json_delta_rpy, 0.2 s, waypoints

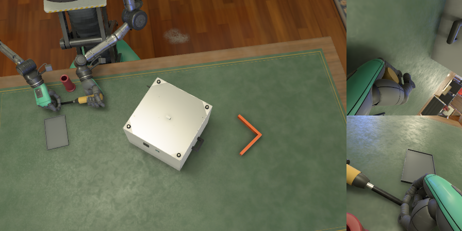R 470 -128 -5, 3 41 -91, 100 -8 0, 0, tips 17 41 105, 19 54 107, 7 44 66, -10 42 59, -22 41 53. L 544 53 68, 99 0 17, -16 -35 92, 0, tips 36 -63 103, 20 -36 70, 5 -34 70, -9 -33 63, -22 -32 59. Base. Camera 1094 311 1296, -36 5 -93, 14 99 0

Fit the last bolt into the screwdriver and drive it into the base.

{"right": {"position": {"x": -0.5, "y": 2.6, "z": -1.2}, "rotation": {"roll": 0.1, "pitch": 0.1, "yaw": 0.0}, "thumb": {"thumb_x": 1.0, "thumb_y": 2.5, "thumb_z": -0.9}, "index": {"index_x": 1.0, "index_y": -4.3, "index_z": -1.8}, "middle": {"middle_x": 0.0, "middle_y": -0.1, "middle_z": -0.7}, "ring": {"ring_x": -0.1, "ring_y": 0.0, "ring_z": -0.1}, "little": {"little_x": 0.1, "little_y": -0.5, "little_z": 0.5}}, "left": {"position": {"x": -0.9, "y": 0.2, "z": -0.4}, "rotation": {"roll": -0.2, "pitch": 0.0, "yaw": 0.1}, "thumb": {"thumb_x": -1.8, "thumb_y": -3.1, "thumb_z": -1.6}, "index": {"index_x": 1.8, "index_y": -8.0, "index_z": -14.0}, "middle": {"middle_x": -0.2, "middle_y": -10.1, "middle_z": -9.9}, "ring": {"ring_x": -0.8, "ring_y": -9.3, "ring_z": -6.0}, "little": {"little_x": 0.9, "little_y": -7.2, "little_z": -10.6}}, "base": {"forward": 0.0, "left": -0.6, "turn_left": 0.0}}
